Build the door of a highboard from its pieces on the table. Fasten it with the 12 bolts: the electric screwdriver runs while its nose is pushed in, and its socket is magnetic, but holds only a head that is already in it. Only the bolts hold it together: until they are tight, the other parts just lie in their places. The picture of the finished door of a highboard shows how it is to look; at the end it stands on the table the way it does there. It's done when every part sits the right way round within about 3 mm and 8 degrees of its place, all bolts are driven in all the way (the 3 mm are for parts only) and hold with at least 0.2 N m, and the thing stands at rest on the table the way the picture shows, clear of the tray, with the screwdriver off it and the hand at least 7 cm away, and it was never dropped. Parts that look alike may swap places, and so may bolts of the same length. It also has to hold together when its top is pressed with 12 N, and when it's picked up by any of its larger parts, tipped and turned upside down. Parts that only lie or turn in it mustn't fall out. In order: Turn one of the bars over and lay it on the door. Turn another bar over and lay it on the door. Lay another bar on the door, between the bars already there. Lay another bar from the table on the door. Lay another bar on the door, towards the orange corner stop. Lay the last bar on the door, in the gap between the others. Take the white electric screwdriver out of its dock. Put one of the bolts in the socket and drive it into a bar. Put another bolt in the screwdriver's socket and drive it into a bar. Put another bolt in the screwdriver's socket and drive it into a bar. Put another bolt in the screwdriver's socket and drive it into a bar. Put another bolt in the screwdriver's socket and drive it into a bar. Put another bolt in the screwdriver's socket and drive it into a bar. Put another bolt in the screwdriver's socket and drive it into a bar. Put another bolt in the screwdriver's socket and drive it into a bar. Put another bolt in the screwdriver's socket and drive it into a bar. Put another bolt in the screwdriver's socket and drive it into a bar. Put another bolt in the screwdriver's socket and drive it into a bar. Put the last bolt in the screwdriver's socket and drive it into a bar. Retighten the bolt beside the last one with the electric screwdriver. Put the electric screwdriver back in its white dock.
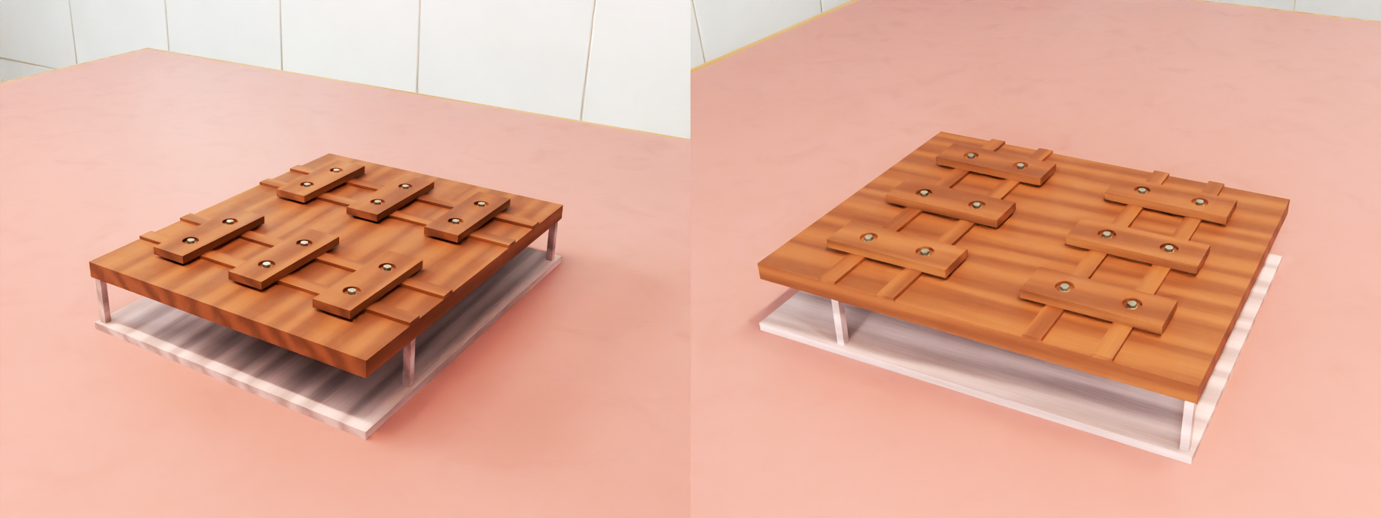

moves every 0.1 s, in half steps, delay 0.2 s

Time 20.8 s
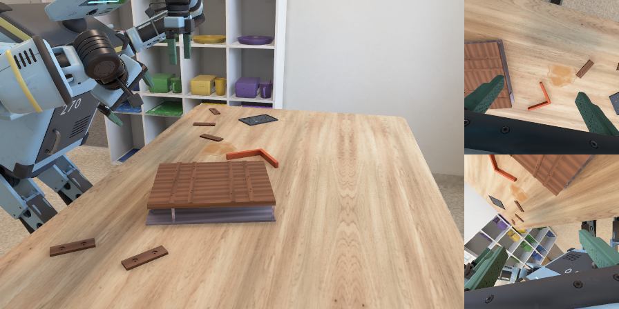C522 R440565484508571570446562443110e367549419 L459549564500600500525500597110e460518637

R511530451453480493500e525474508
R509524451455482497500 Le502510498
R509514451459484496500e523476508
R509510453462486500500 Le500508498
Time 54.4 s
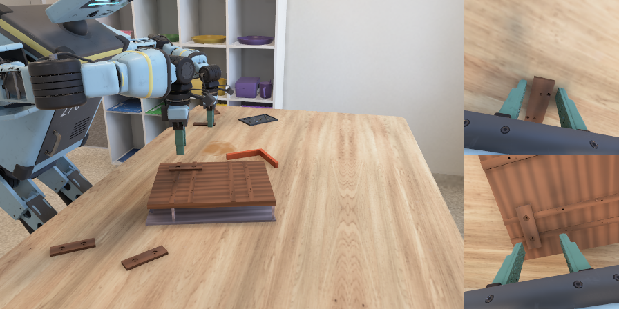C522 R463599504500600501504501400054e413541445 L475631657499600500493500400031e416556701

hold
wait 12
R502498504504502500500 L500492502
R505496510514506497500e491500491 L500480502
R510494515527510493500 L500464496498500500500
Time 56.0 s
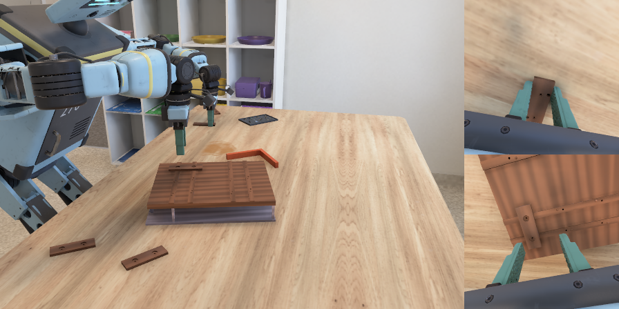C522 R463599504500600501504501400054e413541445 L475631657499600500493500400030e416556701

R512490523543512492500 L499452490494500501500
R515488529555516490500 L500436476484500506500
R517482532563518490500 L502422460473500509500
R518478534565518491500 L504420439465500510500
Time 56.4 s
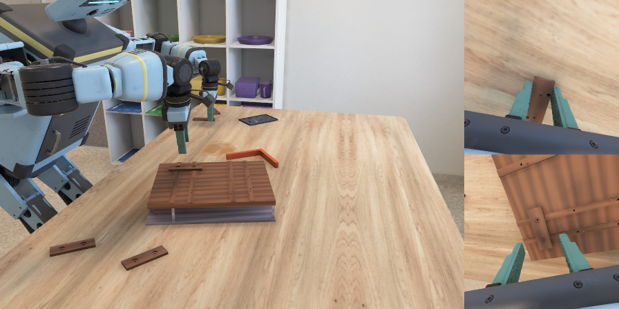C522 R466598508506596526497526403054e407546438 L475622656498600497493497400030e414553702

R518476534568518493500 L506430419461500510500
R517474532570516497500e464560478 L508446403461500510500
R519474530570514497500 L507464393461500512500
R519472530568512499500 L507474387463500510500e544510477
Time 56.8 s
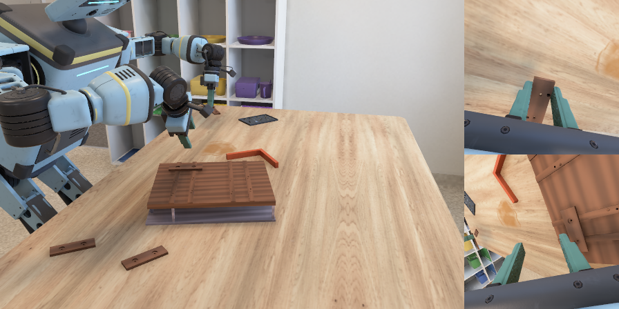C522 R469593516517572567487569429054e398559432 L476606641492595470494470405030e418553700

R519470526568508501500 L507480387465500510500
R517472524566506499500 L507484389465500510500
R514476521561506502500 L507484391465500510500
R510480515546502501500 L507480393467500507500e543514471
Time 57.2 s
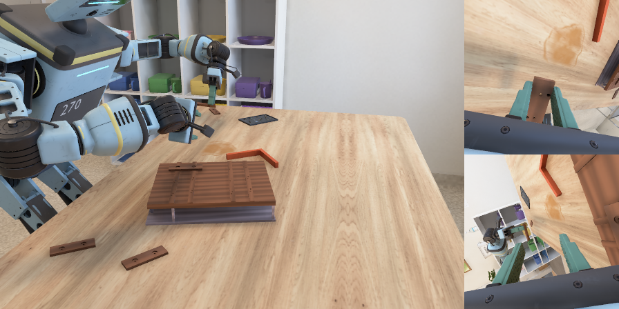C522 R473586522523530593483595474054e393576433 L478600616484583446497445417030e428557694

R505488510530500501500 L505482393465500508500
R503492506516500500500 L505480393465498508500
L507480391465498510500
L509482391467500509500
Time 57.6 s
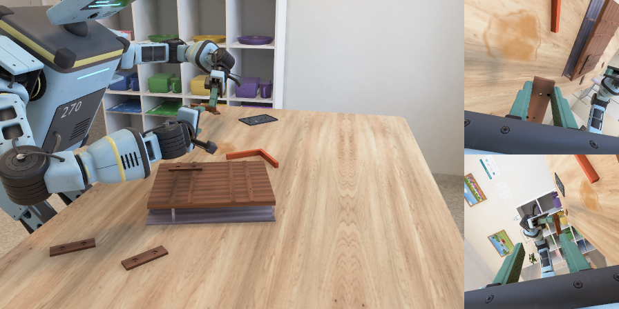C522 R475583524525501597482598503054e393588437 L479596592479564426502425434030e438561687

L509482393467500507500
L507482393465498508500
L507482395465498510500
L507482395465500510500
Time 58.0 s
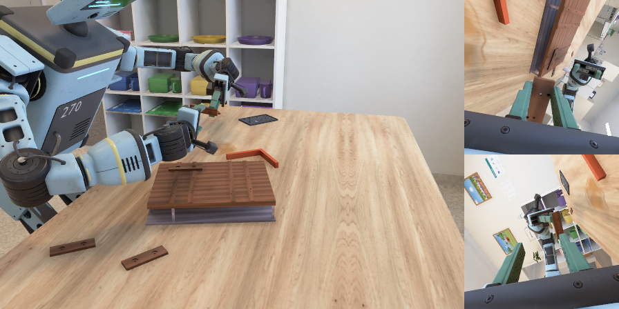C522 R476582524525500597482598505054e393588437 L481592568476542413507411455030e448570675

L510480396465500508500
L508480403469498507500
L507482413471498507500
L505486433477498506500
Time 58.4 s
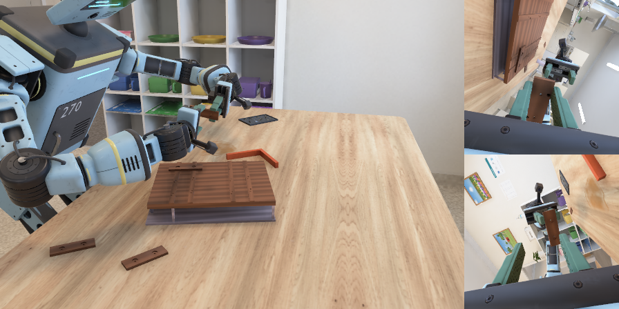C522 R476582525525500597482598505054e393588437 L483587545474516405514403480030e455582659

L502492458486500503500
L500496480494500501500
hold
L502500500
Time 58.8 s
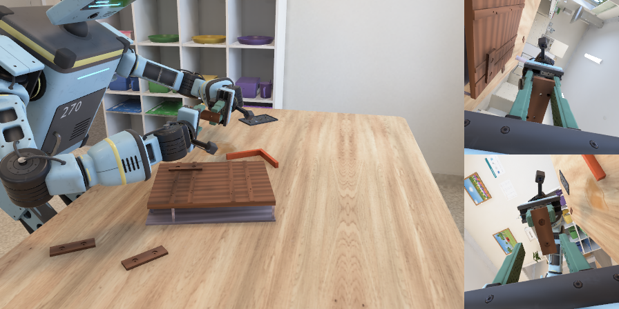C522 R475582525525500597482598505054e393588437 L484585532474501404517402494030e456588649

hold
hold
hold
hold
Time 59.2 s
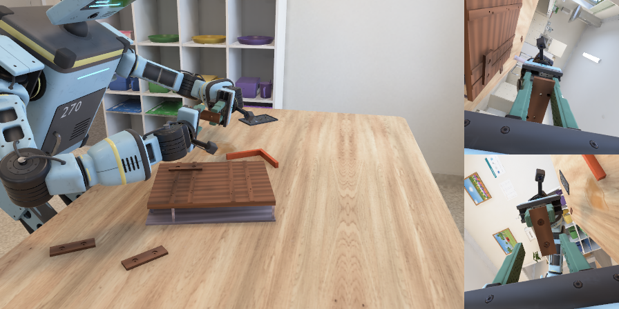C522 R475582525525500597482598505054e393588437 L484585531474501403517402494030e456588649

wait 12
R500502502500500500492
R501502512e501510512
R504504522
R507504527500500498500e510518521
R509506529
R509502527
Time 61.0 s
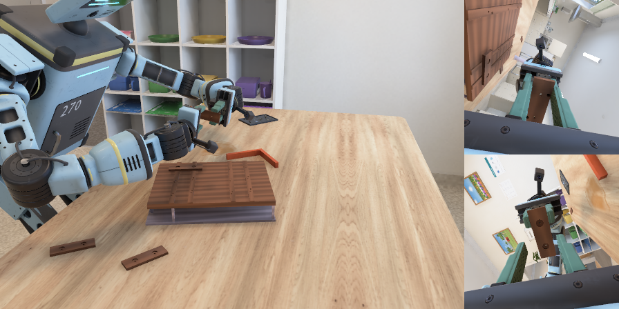C522 R476583528525500597482598504046e394591441 L484585531474501403517402494030e456588649

R506502521
R504500516
R503500510
hold
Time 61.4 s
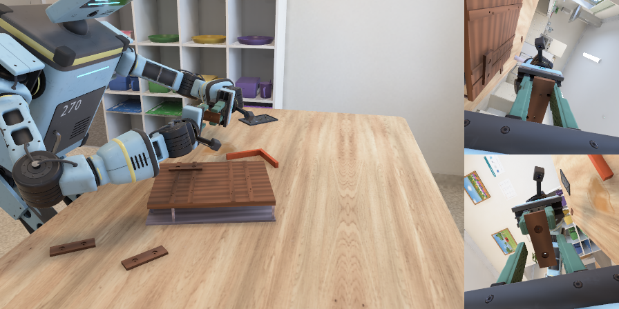C522 R478584533525500597483598504046e397592443 L484585531474501403517402494030e456588649

hold
R500500500500500500460
R500500500500500500460
R500500500500500500461
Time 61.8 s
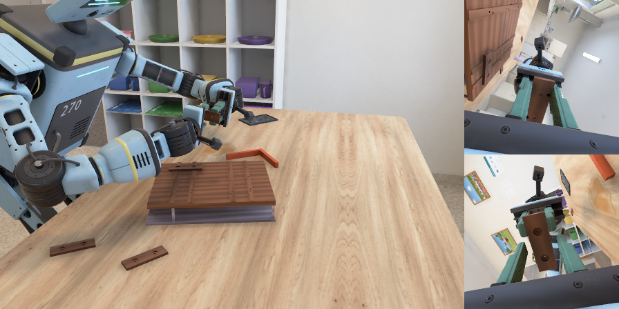C522 R478584534525500597483598504046e397592444 L484585531474501404517402494030e456588649

hold
hold
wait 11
L500500500498500500525
hold
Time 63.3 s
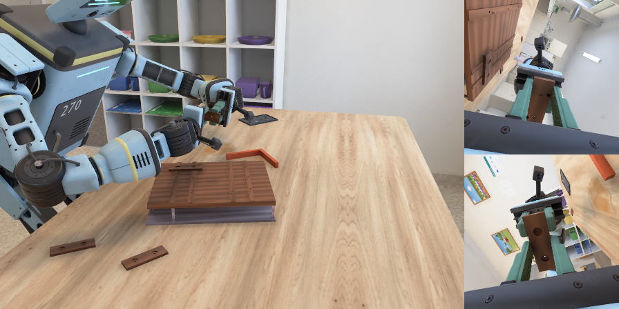C522 R478584534525500597483598504029e397592444 L484585531474501404517402494030e456588649

hold
hold
L500500502
L501500512
R500500498 L505500526
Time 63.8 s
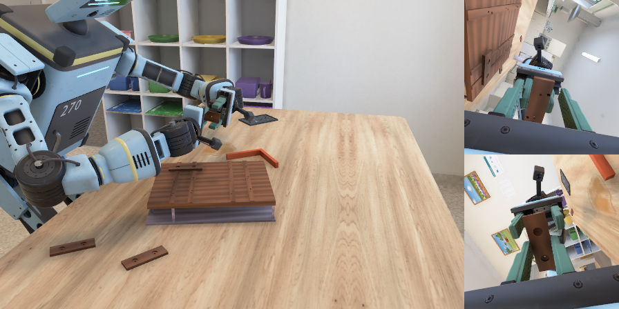C522 R478584534525500597483598504029e397592444 L484585531474500403517402495055e455588649

R497502488498500500500 L510502537502500500500
R493504475494500499500 L511504545506500499500
R492514461478500498500 L508506556518500496500
R489526449460498498500 L503510566531500491500
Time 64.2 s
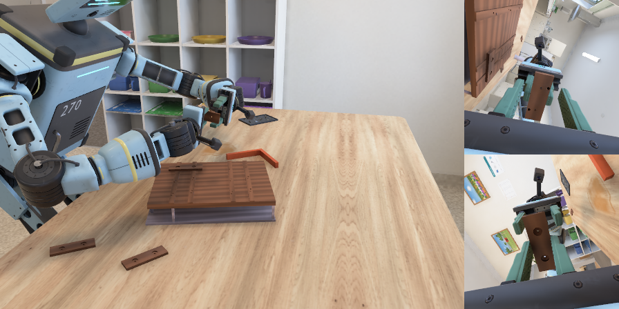C522 R477584532525501597483598503029e396591442 L486585538474501403517402494055e454587654

R487534435444496500500 L501516584547500487500
R486542421432494499500e496408458 L501522604561502484500
R485544413428490499500 L502524614568502481500
R483544409428488501500 L502524618570500481500
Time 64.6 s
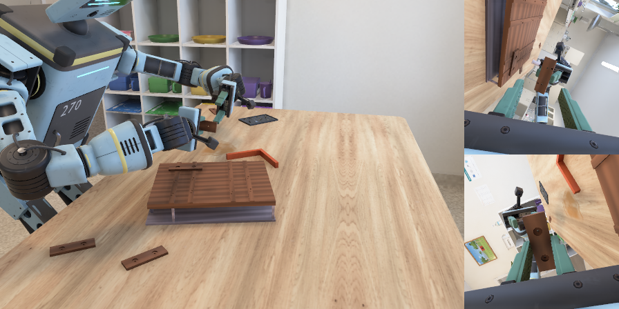C522 R475590520524533591485594470029e394575433 L486588554475530408510406467055e452571668

R483542409428486503500 L502522620571500483500e482424536
R485542409426486506500 L504520622571500483500
R484540407426484508500 L505518624572500481500
R482540407429482509500 L503518624572502481500
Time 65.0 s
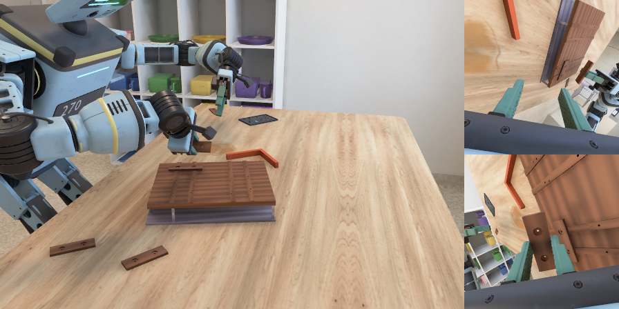C522 R471599500516576563490564424029e394561430 L487593581483575436499435424055e448554677

R483534413435480511500 L502512616567502483500
R484530423443482512500 L501510604561500486500
R488524443457486510500 L502506578545500489500
R493516467473490507500e515486509 L501502548529502493500
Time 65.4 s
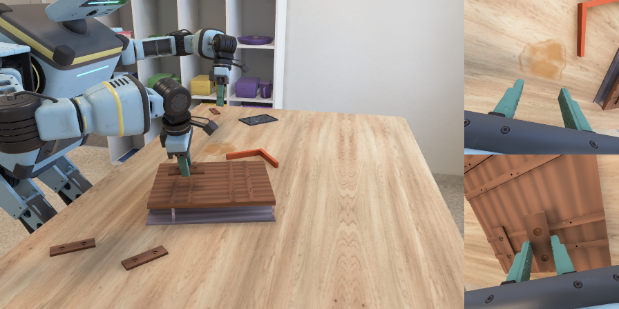C522 R468608480505598518499518402029e398555432 L487596607495598481494481402055e445548681

R497510486486494503500 L500502522516502496500e500488498
R500504498494498503500e506498503 L499500506
R502500502 Le502496498
hold
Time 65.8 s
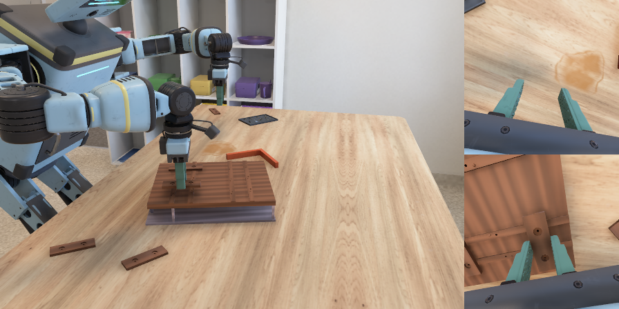C522 R467610473500600500504500400029e400552433 L487596617500600500493500400055e445547681

hold
hold
hold
hold
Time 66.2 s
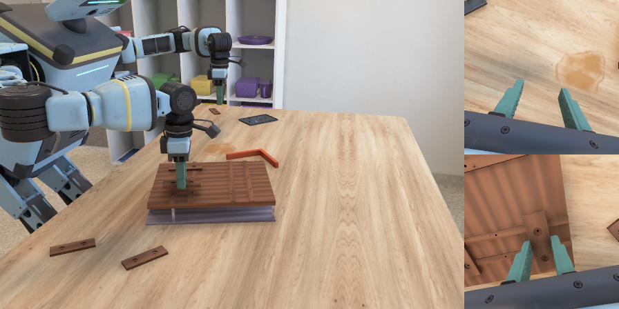C522 R467610473500600500504500400029e401552434 L487596617499600500493500400055e445547681

L500500500
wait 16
R500502500
R498512498
R498522498500502500500
R500524500
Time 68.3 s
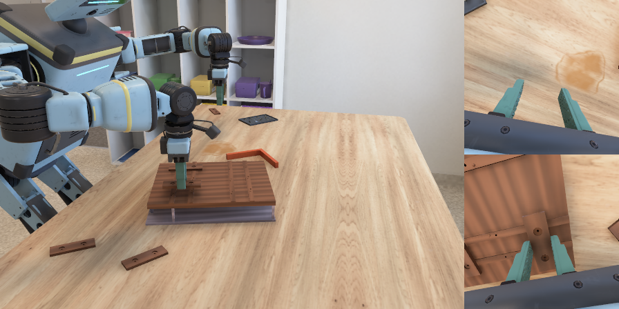C522 R467612473500600500504500400029e400553433 L487596617499600500493500400055e445547681

R500518500
R500512500
R500508500
R500506500
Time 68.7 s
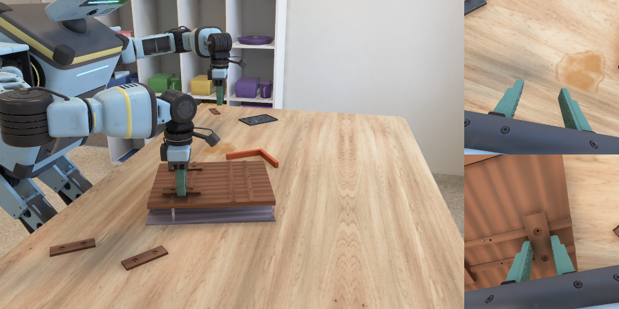C522 R466616473500600500503500400029e400555434 L487596617499600500493500400055e445547681

R500506500
hold
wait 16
R500506500500500500519
hold
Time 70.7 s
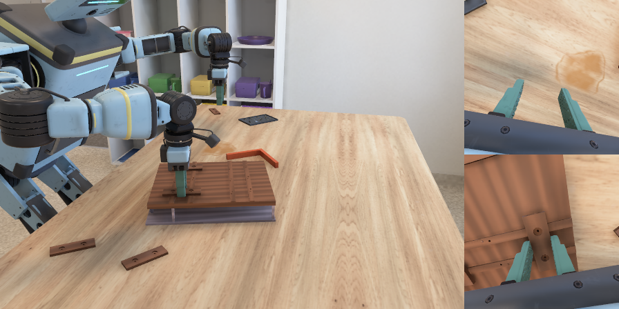C522 R466616473500600500503500400029e400555434 L487596617499600500493500400055e445547681

hold
hold
hold
R500490500
R498478500502502500506
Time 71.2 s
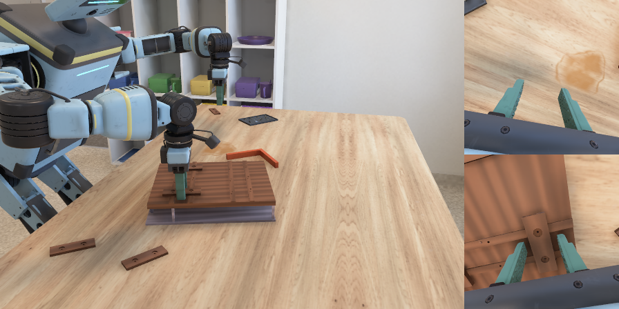C522 R466617473500600499503499400048e400555434 L487596617499600500493500400055e445547681

R491474495500512500500
R483476488500524500500
R470484479500540500500
R457494472500556500500
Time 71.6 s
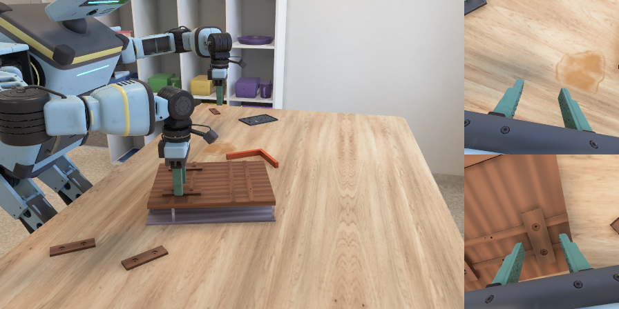C522 R465612472500600500494500400054e398553432 L487596617499600500493500400055e445547681

R451500469500564500500
R449502469500568502500
R448500467500570502500e445494475
R448500467500570500500
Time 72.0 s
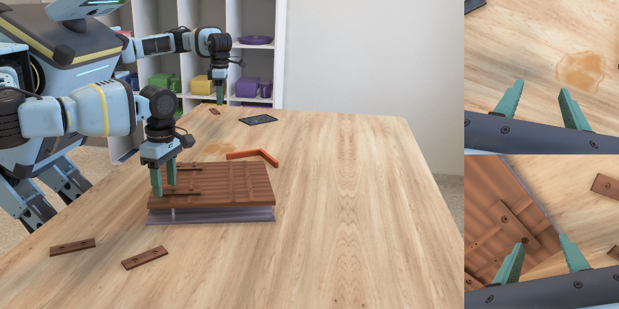C522 R454611465500600500449500414054e388554426 L487596617499600500493500400055e445547681

R448500467500568500500
R448500467500568500500
R450498467500570500500
R450500467500570500500
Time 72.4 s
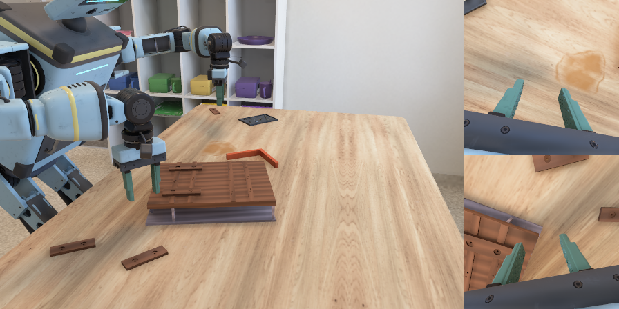C522 R443611458500600500413500451054e375553421 L487597617499600500493500400055e445546681

R448500467500568500500
R448498467500568500500
R448498467500570500500
R448500467500570500500
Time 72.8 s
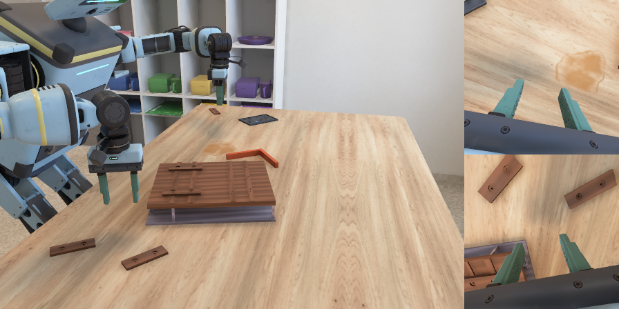C522 R431611450500600500400500502054e361553419 L487596617499600500493500400055e445546681

R451502469502570500500
R451504469502568500500
R453508469500568502500
R453512471500568502500
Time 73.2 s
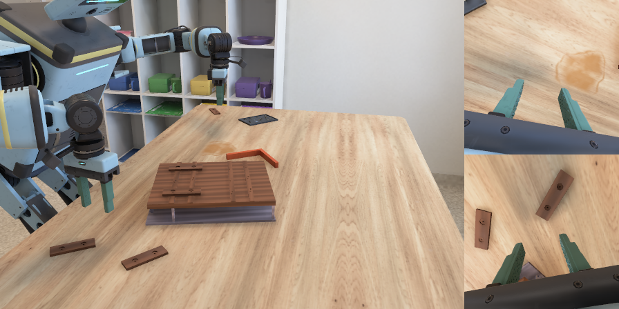C522 R420611443500600500415500553054e347552418 L487596617499600500493500400055e445546681

R459516472500564500500
R463518476500556500500
R474516485500542500500e470504505
R485512491500528500500
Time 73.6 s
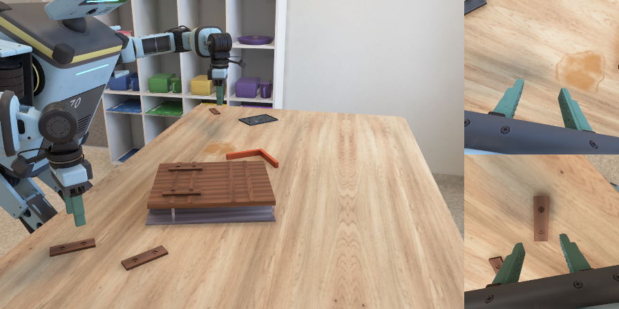C522 R411614437500600500450500587054e336551420 L487596617499600500493500400055e445546681

R493506495500514500500
hold
hold
hold
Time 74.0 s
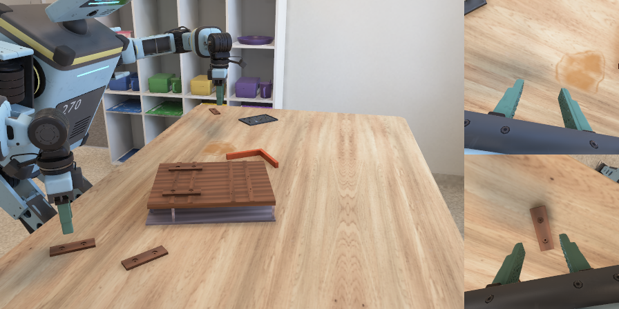C522 R409616436500600500462500592054e334551420 L487596617499600500493500400055e445547681

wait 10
R500500500500500500492
R500508502
R500518502
R500528502
